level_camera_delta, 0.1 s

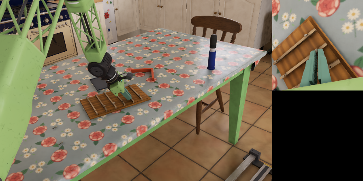R -75 616 994, 46 87 17, 6 16 -98, 5. Base. Camera 633, -4 50 87, 100 7 0

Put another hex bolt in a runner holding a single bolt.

R500503500500500500495 B500500500
